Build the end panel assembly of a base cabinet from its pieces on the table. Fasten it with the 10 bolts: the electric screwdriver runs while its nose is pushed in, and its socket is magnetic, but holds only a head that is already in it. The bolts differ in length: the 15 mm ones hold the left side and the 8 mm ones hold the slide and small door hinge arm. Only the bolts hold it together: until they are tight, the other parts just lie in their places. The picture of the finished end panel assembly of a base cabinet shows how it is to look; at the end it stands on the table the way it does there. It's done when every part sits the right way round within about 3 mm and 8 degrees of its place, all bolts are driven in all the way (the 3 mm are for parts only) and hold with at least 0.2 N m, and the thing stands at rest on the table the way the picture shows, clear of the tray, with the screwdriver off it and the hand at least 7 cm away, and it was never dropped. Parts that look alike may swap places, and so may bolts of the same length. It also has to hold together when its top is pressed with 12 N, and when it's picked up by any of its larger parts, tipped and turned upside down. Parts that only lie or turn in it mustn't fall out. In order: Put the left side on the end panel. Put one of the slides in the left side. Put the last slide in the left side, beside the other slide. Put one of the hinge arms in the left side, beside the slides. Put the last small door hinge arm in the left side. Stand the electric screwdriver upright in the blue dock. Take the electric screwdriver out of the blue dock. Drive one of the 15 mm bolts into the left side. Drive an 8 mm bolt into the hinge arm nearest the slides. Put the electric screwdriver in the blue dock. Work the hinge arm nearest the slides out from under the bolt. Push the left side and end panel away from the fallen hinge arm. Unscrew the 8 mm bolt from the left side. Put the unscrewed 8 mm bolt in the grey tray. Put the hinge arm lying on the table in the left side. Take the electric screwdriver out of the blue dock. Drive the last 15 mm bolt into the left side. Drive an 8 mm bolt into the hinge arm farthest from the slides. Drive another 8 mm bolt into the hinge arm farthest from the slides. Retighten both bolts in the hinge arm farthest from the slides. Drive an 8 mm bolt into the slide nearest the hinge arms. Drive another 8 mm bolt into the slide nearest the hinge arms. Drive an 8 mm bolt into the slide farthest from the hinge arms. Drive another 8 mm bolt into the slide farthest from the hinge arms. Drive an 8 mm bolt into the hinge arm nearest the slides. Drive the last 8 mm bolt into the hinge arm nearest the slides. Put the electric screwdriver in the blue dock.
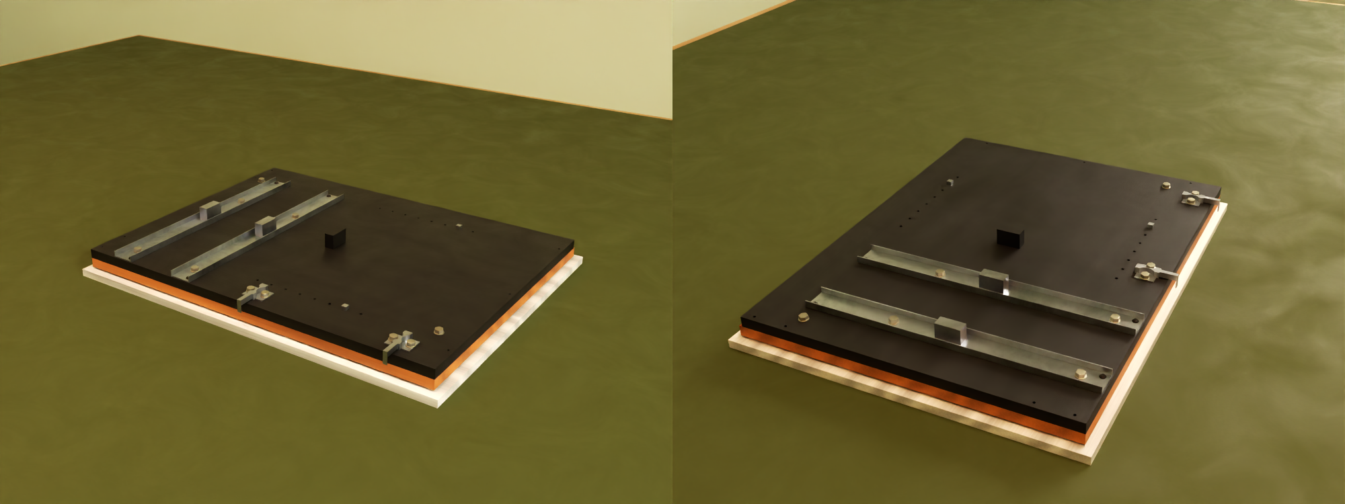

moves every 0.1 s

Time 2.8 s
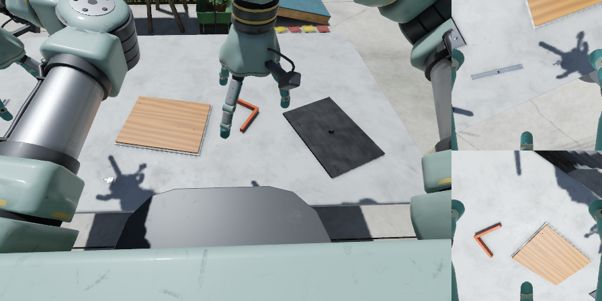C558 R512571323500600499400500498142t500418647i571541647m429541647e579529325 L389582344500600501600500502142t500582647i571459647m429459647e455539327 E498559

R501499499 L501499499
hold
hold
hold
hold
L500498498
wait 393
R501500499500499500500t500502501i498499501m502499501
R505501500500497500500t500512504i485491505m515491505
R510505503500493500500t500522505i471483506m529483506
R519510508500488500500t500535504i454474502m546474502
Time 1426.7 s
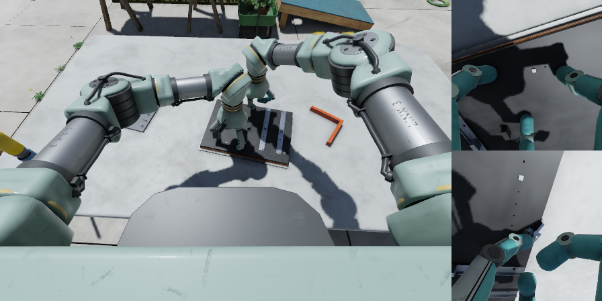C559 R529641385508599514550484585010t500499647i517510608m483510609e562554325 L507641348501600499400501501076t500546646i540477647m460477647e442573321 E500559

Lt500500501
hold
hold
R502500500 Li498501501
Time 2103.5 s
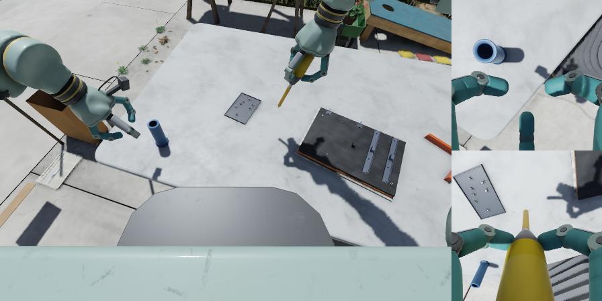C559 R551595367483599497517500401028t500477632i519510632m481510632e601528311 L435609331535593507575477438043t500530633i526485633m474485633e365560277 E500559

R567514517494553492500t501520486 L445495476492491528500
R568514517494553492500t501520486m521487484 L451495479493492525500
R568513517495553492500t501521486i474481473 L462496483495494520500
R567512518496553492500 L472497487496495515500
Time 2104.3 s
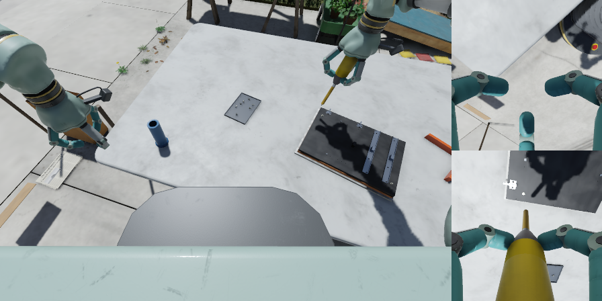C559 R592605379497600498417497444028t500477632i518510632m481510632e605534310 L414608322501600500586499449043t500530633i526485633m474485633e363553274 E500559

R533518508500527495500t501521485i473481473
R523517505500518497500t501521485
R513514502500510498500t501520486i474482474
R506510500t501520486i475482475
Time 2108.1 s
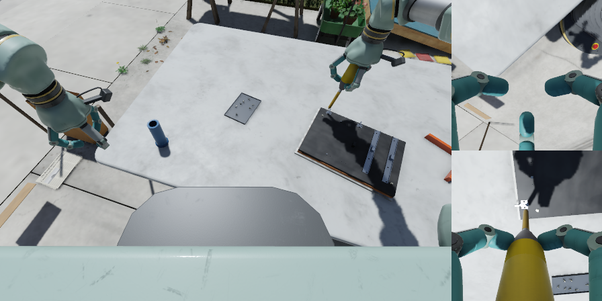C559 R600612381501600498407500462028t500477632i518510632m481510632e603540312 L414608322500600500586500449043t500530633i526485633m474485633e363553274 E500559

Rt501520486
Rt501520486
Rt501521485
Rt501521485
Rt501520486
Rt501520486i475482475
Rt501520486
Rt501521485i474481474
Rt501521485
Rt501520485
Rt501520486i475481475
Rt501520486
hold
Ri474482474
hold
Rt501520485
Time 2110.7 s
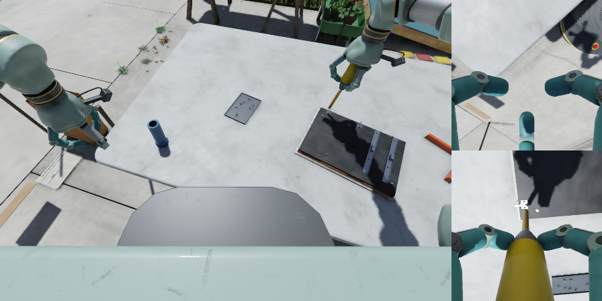C559 R600612381501600498407500462028t500477632i519510632m481510632e603540312 L414608322500600500586500449043t500530633i526485633m474485633e363553274 E500559

Rt501521485
Rt501520485
Rt501520486
Rt501520486
Rm521487483
Rt501520485
Rt501520485
hold
Ri474482474
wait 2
Rt501521486
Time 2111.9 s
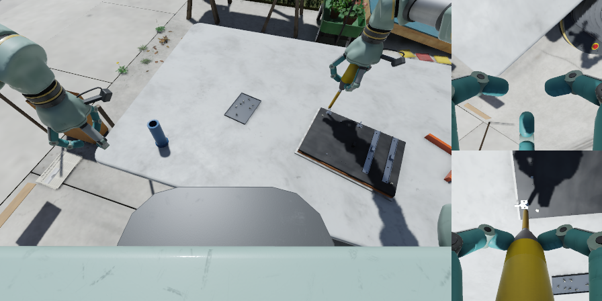C559 R600612381501600498407500462028t500477632i518510632m481510632e603540312 L414608322500600500586500449043t500530633i526485633m474485633e363553274 E500559

Rt501521486
Rt501521486
Rt501521485
Rt501521485
Ri474481475
Rt501520486
Rt501520486
Rt501520486
Rt501521485
Rt501521485
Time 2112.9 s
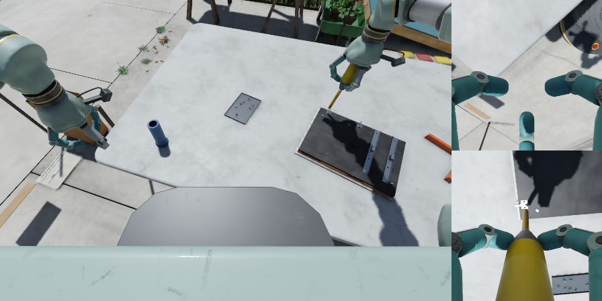C559 R600612381501600498407500462028t500477632i519510632m481510632e603540312 L414608322500600500586500449043t500530633i526485633m474485633e363553274 E500559

Rt501521485
Rt501520486
Rt501520486
Rt501520486
Rt501521485
Rt501521485
Rt501521485
Rt501520486
Rt501520486
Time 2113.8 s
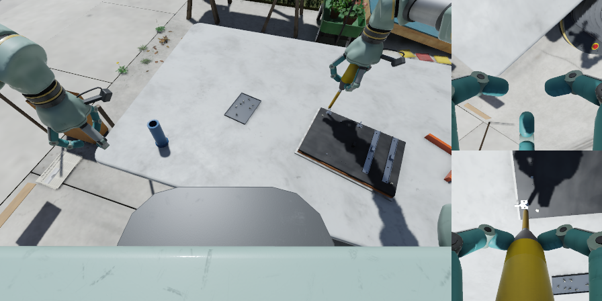C559 R600612381501600498407500462028t500477632i519510632m481510632e603540312 L414608322500600500586500449043t500530633i526485633m474485633e363553274 E500559

hold
Rt501521485
Rt501521485
Rt501521485
Rt501520486
Rt501520486
hold
Rt501521485
Rt501521485
Rt501521485
R500499498t501520486
R500502499t501520486
R500504499500500499500
R500506499t501521485
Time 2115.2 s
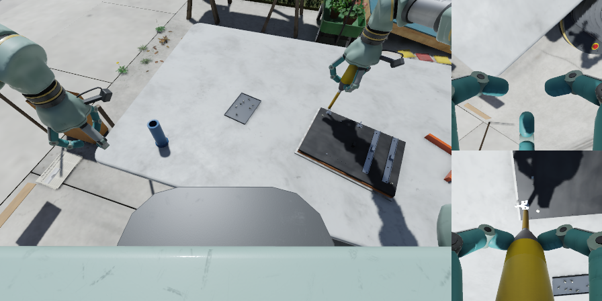C559 R600613381501600498407500462028t500477632i519510632m481510632e603541312 L414608322500600500586500449043t500530633i526485633m474485633e363553274 E500559

R500506499t501521485
R501506498t501521485
R501505498t501520486
R501503498t501520486
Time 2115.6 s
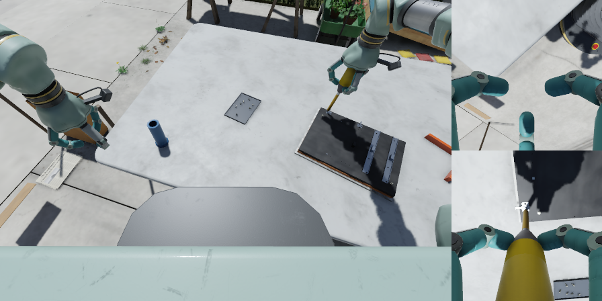C559 R600616381502600498407501462028t500477632i519510632m481510632e602542313 L414608322500600500586500449043t500530633i526485633m474485633e363553274 E500559

R501502498
R500501498t501521485
Rt501521485
R500500498
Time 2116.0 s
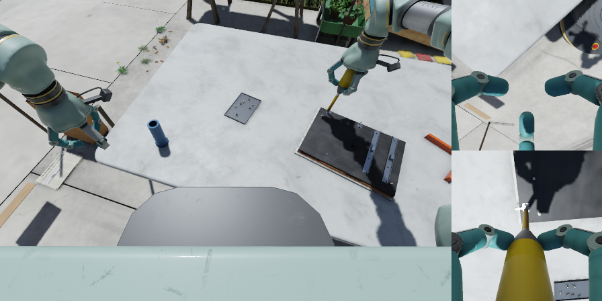C559 R600617381502600498407501463028t500477631i519510632m481510632e602543313 L414608322500600500586500449043t500530633i526485633m474485633e363553274 E500559

R500498498t501520486
Rt501520486
Rt501520486
Rt501520486
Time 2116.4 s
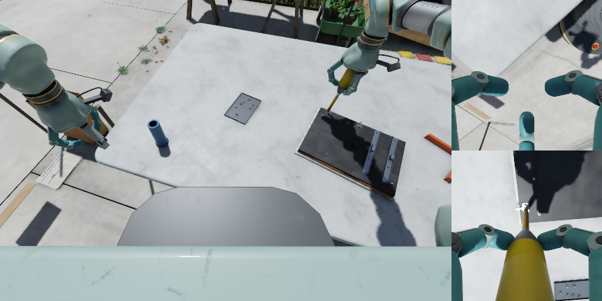C559 R600617381502600498407501462028t500477631i519510632m481510632e602543313 L414608322500600500586500449043t500530633i526485633m474485633e363553274 E500559

hold
Rt501521485
hold
Rt501520486
Rt501520486
hold
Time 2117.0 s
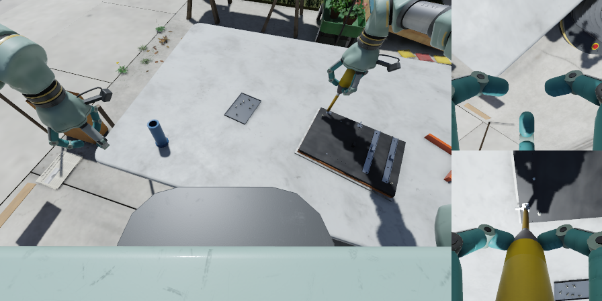C559 R600617381502600498407501462028t500477631i519510632m481510632e602543313 L414608322500600500586500449043t500530633i526485633m474485633e363553274 E500559

R500497498
Rt501521485
R500498498
hold
Rt501520486
Ri475482475
R499498498t501520485
Rt501521485
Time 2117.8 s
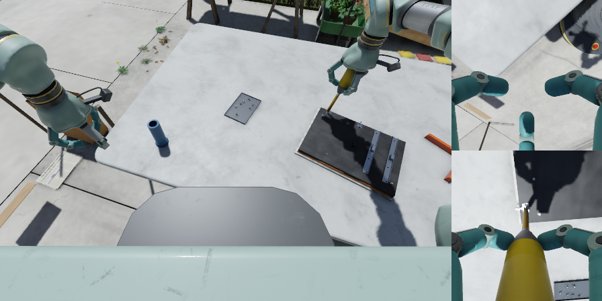C559 R600617381502600498407501462028t500477631i519510632m481510632e602543313 L414608322500600500586500449043t500530633i526485633m474485633e363553274 E500559

Rt501521485i474481474
R498498498t501520486
Rt501520486i474481475
R498498498t501520486i475482475
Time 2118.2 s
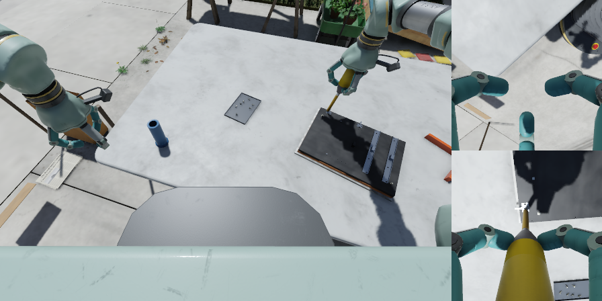C559 R600617381502600498407501462028t500477631i519510632m481510632e602543313 L414608322500600500586500449043t500530633i526485633m474485633e363553274 E500559

Rt501520486
R498498498t501520486i474481475
Rt501521485
Rt501521485
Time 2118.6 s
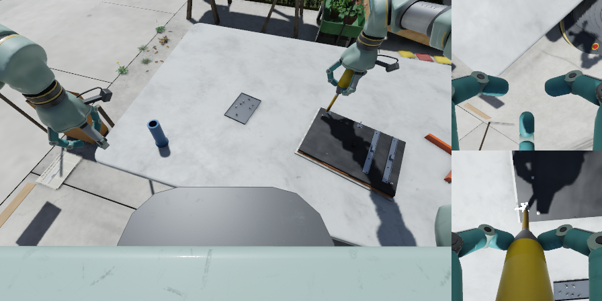C559 R600617381502600498407501462028t500477631i519510632m481510632e602543313 L414608322500600500586500449043t500530633i526485633m474485633e363553274 E500559

R499497498t501520485
R499498498m521488483
Rt501520486
Rt501521485
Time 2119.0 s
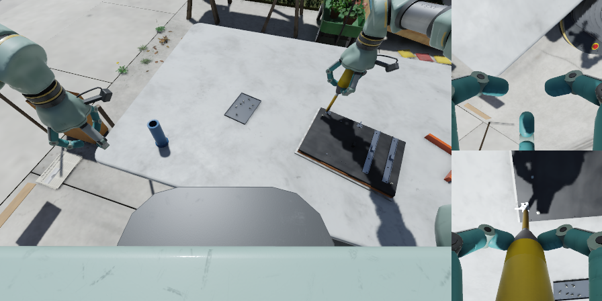C559 R599617381502600498407501462028t500477631i519510632m481510632e602543313 L414608322500600500586500449043t500530633i526485633m474485633e363553274 E500559

R500499498t501521485
Rt501521485i475482475
Rt501520485
Rt501521485
Rt501521485
Rt501521485
Rt501521485
Rt501521485e497508502
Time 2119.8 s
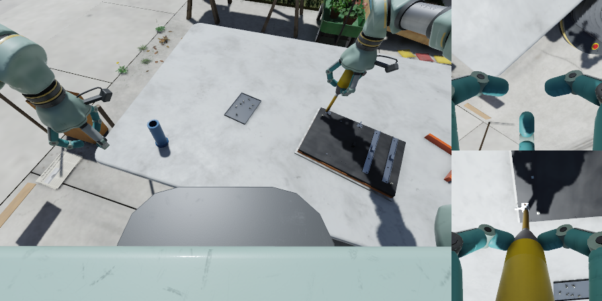C559 R599617381502600498407501462028t500477631i519510632m481511632e602543313 L414608322500600500586500449043t500530633i526485633m474485633e363553274 E500559

R500497498t501521485 Le501501503
Rt501521485
Rt501521485
Rt501521485
